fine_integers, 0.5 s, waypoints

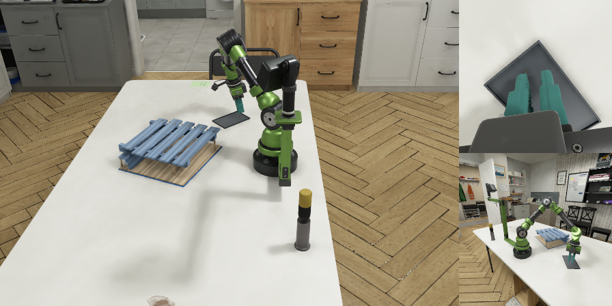R 155 -384 50, -19 -5 -98, -25 97 0, 14. Camera 27 1501 971, 8 -85 -52, -100 -8 -3
15471,-38364,5033,3693,-29242,346,1392

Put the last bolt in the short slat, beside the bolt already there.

15706,-39668,5225,-3708,-26254,-972,1092
